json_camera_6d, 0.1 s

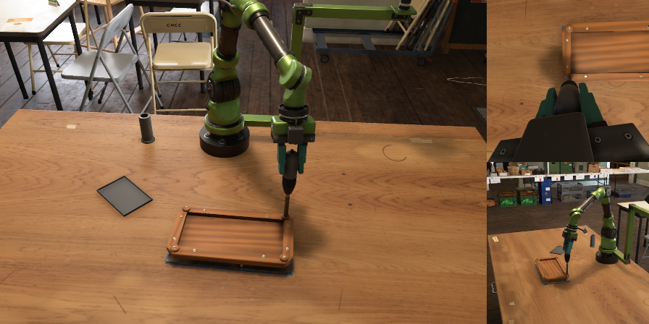R 114 13 996, 0 91 42, -100 3 -6, 35. Camera 830, 1 -79 -61
{"arm": {"position": [0.114, 0.013, 0.996], "rotation": [0.065, 0.415, -0.907, -0.998, 0.029, -0.058], "gripper": 0.035}}

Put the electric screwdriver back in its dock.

{"arm": {"position": [0.114, 0.009, 0.991], "rotation": [0.065, 0.423, -0.904, -0.998, 0.028, -0.059], "gripper": 0.025}}
